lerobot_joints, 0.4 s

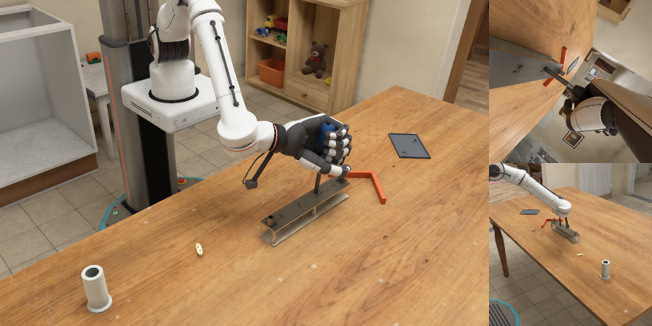R joints 21 44 88 -69 -88 -16, 801 -4 161, 91 38 -18, -41 90 -17, 0, tips 49 92 145, 29 59 91, 8 55 93, -14 51 86, -31 49 81. Torso joints 448. Base. Camera 1228 -779 717, -60 58 -55, 69 73 1
{"j1.pos": 21.0, "j2.pos": 44.1, "j3.pos": 88.3, "j4.pos": -69.5, "j5.pos": -88.2, "j6.pos": -16.4, "grip.pos": 0, "thumb_x.pos": 49.4, "thumb_y.pos": 91.6, "thumb_z.pos": 145.5, "index_x.pos": 29.2, "index_y.pos": 59.1, "index_z.pos": 90.5, "middle_x.pos": 7.8, "middle_y.pos": 55.2, "middle_z.pos": 92.7, "ring_x.pos": -13.6, "ring_y.pos": 50.9, "ring_z.pos": 85.9, "little_x.pos": -30.8, "little_y.pos": 49.1, "little_z.pos": 81.1, "t1.pos": 448.0, "forward.pos": 0.0, "left.pos": 0.0, "turn_left.pos": 0.0}

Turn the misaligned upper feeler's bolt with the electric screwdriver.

{"j1.pos": 20.9, "j2.pos": 50.6, "j3.pos": 76.4, "j4.pos": -72.5, "j5.pos": -102.0, "j6.pos": -7.2, "grip.pos": 0, "thumb_x.pos": 48.6, "thumb_y.pos": 92.6, "thumb_z.pos": 145.1, "index_x.pos": 29.8, "index_y.pos": 66.0, "index_z.pos": 83.0, "middle_x.pos": 7.8, "middle_y.pos": 64.2, "middle_z.pos": 85.7, "ring_x.pos": -14.8, "ring_y.pos": 61.7, "ring_z.pos": 78.6, "little_x.pos": -30.8, "little_y.pos": 55.1, "little_z.pos": 72.1, "t1.pos": 448.0, "forward.pos": 0.0, "left.pos": 0.0, "turn_left.pos": 0.0}
